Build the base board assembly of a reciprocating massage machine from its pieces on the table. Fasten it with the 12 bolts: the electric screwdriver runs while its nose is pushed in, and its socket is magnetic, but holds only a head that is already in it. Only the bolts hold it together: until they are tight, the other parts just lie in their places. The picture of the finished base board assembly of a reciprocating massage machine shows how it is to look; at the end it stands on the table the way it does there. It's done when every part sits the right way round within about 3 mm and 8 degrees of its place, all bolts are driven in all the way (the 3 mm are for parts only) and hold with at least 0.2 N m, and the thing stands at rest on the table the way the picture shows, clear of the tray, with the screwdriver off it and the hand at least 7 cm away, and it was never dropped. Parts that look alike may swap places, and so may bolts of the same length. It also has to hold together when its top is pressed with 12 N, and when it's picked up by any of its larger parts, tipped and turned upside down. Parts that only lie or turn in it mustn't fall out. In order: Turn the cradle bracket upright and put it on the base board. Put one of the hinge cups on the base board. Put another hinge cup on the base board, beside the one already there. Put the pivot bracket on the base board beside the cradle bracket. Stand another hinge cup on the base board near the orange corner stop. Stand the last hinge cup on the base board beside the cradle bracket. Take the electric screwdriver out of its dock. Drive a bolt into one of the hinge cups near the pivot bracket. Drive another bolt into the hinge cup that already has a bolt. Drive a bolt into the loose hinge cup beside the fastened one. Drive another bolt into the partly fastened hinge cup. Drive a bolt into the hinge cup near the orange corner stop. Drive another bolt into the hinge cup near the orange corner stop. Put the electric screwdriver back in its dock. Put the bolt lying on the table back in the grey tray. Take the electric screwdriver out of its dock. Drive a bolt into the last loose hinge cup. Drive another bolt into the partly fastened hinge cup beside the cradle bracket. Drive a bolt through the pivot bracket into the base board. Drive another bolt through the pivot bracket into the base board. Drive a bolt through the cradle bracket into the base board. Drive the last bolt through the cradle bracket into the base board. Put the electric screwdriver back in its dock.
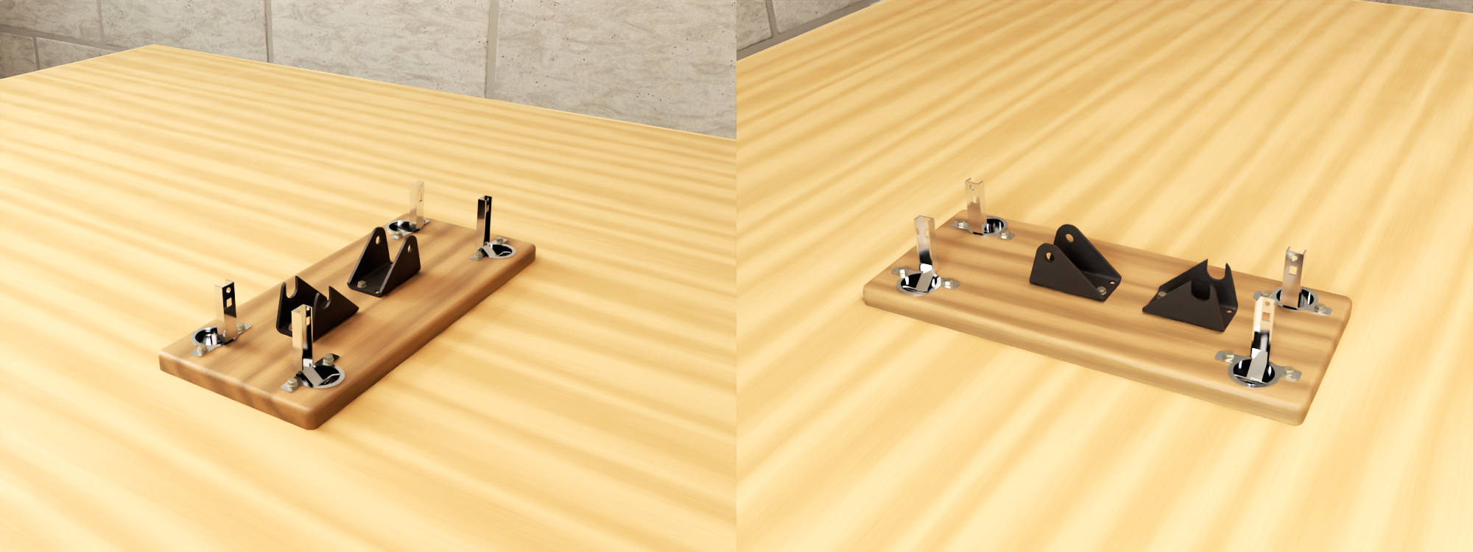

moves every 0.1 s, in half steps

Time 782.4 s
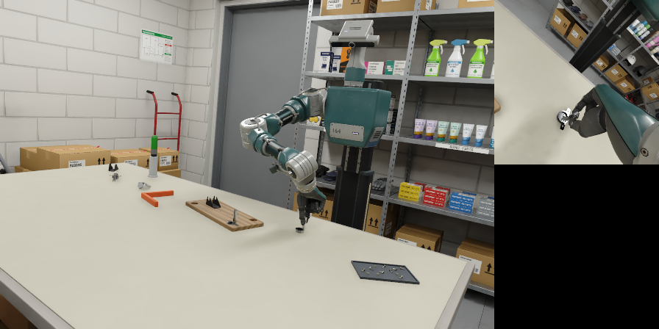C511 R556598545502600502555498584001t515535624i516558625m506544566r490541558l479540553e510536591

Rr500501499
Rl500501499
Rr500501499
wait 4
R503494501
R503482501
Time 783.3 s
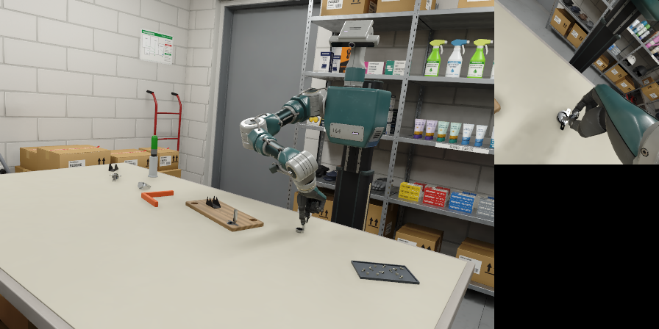C511 R556598545501600502555498584000t515535624i516558625m506544565r490542557l479541552e510536591

R500466500
R502448499
R503436501
R501434502500504500500e485468500
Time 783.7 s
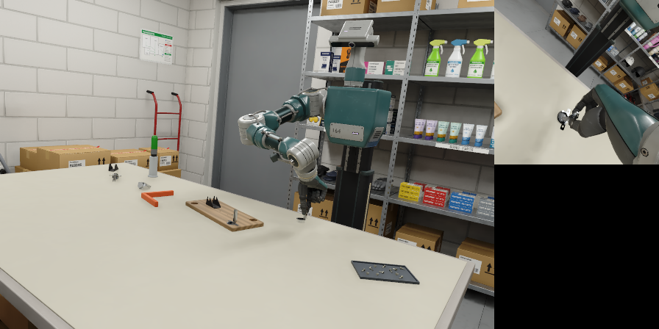C511 R556588544501600501555498584000t515535624i516558625m506544565r490542557l479541552e508532591

R493446505500514500500
R482464508498526501500
R473480509496538500500
R467492510494548501500
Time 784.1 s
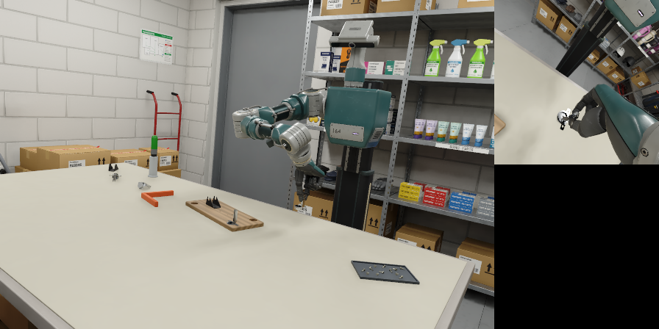C511 R552579546501600499569500572000t515535624i516558625m506544565r490542557l479541552e502528597

R463498511492552501500
R463500511492554501500e460498569
R463500511494554501500
R463500509494552501500
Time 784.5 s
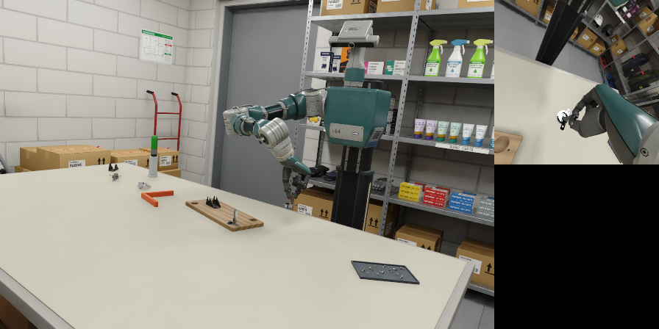C511 R544579548499600494592503539000t515535624i516558625m506544565r490542557l479541552e493528612

R463500511492552501500
R465498510492554501500
R465498510494554501500
R465498510492552501500e482490571
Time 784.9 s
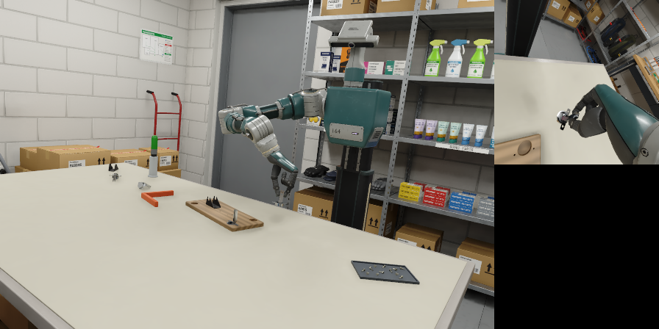C511 R535579550495599489600505499000t515535624i516558625m506544565r490542557l479541552e488528628

R463500511492552501500
R463500511492552501500
R465500510492552501500
R467500510492552501500
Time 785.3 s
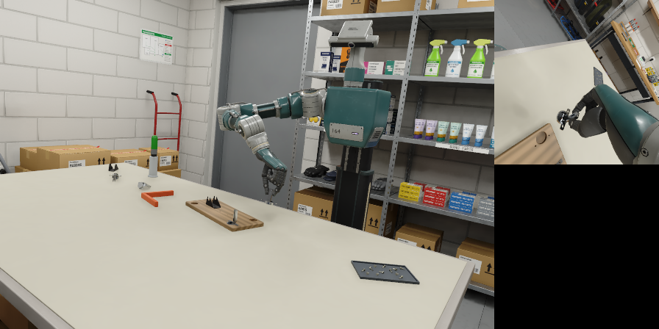C511 R526579552489599487591504460000t515535624i516558625m506544565r490542557l479541552e485526643

R467500510494552501500
R465500509494552501500
R467506510492548501500
R473518509494538501500e502494536
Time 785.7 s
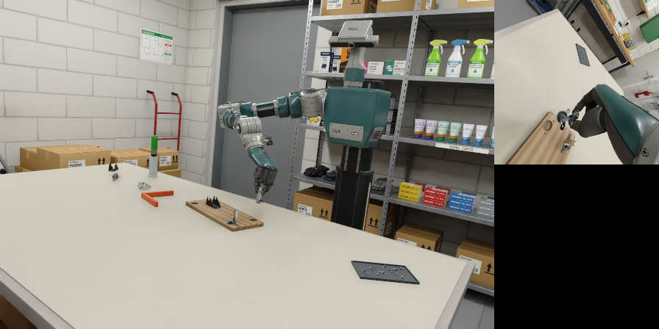C511 R518579554484598487569501428000t515535624i516558625m506544565r490542557l479541552e486525654

R481532506496524502500
R488546503498512501500
R492548501
R496534502
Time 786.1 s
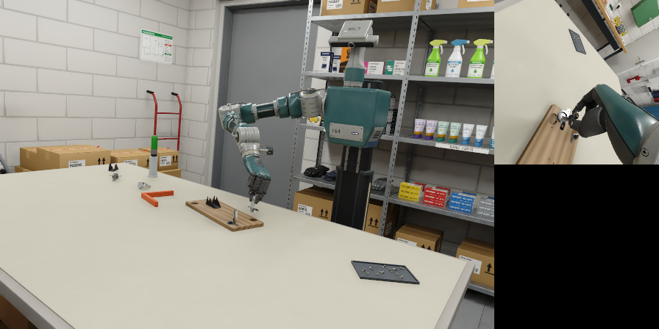C511 R514588554483598487560500420000t515535624i516558625m506544565r490542557l479541552e486527656

R501518502
R503506501
hold
hold
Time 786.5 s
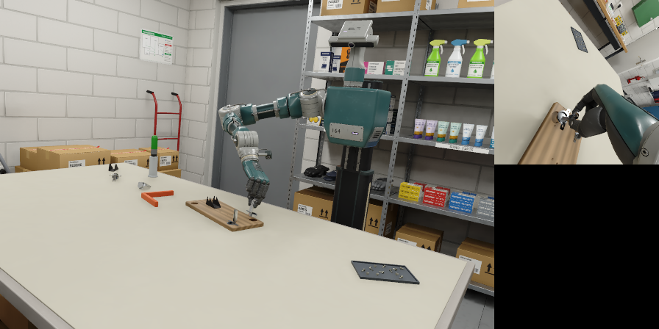C511 R514591554482598487561500420000t515535624i516558625m506544565r490542557l479541552e487528656

hold
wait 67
R503502501
R505506507496502500500
R508510509489502500500
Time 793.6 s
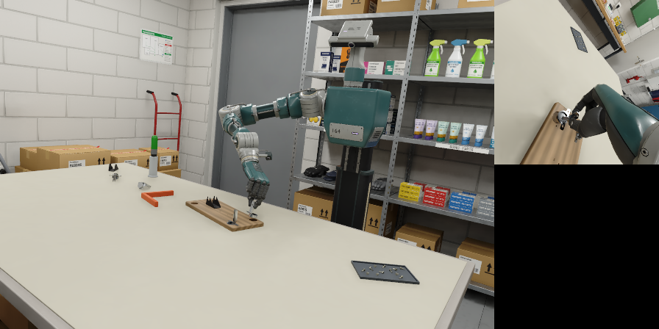C511 R514592555483597485560498420000t515535624i516558625m506544565r490542557l479541552e487528657

R508510508490502502500
R506510504494502501500
R503508503
R503508503
